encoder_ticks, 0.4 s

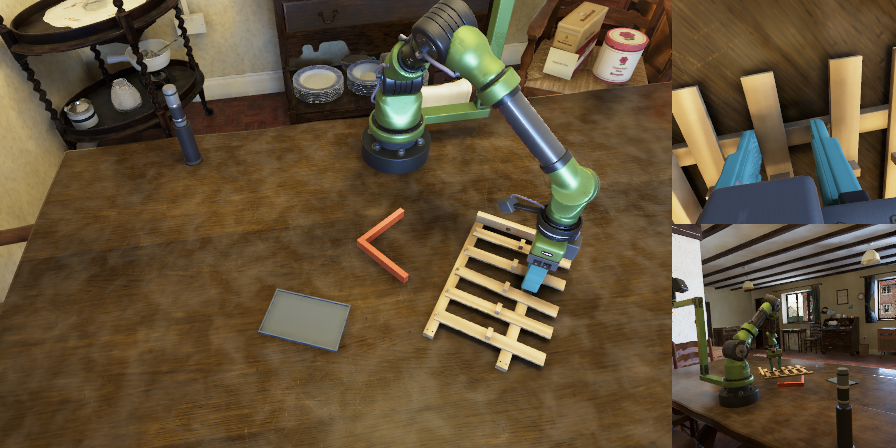R joints 5 45 38 97 -55 59 -19, 429 169 785, 5 -4 -100, 81 -59 6, 44. Camera 884 -242 1508, -66 6 -74, 14 99 -4
2102,2558,2485,3147,1423,2719,1834,44

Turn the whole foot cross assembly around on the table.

2103,2557,2485,3148,1424,2715,1836,74
